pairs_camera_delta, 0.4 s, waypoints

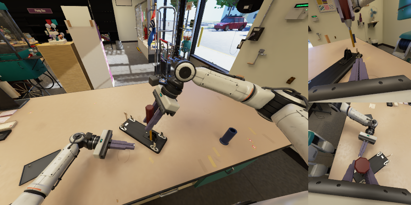R -28 93 445, -48 75 45, -26 -62 74, 30. L -113 229 535, 97 18 16, 0 66 -75, 2. Base. Head -14 40. Camera 572, 0 -77 -64

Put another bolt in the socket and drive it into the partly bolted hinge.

R: position x=+0 y=+0 z=+0 grip=-30 | L: position x=+14 y=-2 z=+0 rotation rx=-1.5 ry=+1.2 rz=-2.2 grip=-2 | base forward=+0 left=+0 turn_left=+0.0 | head pan=+0.2 tilt=+0.0
